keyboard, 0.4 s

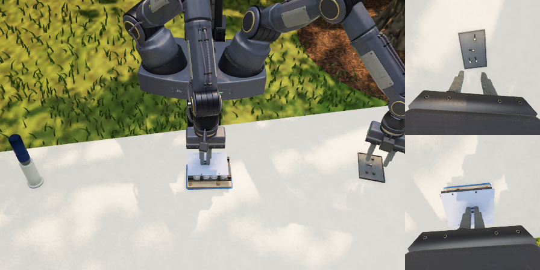R 12 844 765, 0 100 0, -100 0 -2, 7. L 533 833 761, 0 100 0, 90 0 -44, 40. Base. Camera 920, 0 69 72, 100 0 0

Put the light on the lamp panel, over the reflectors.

R> f8 x7
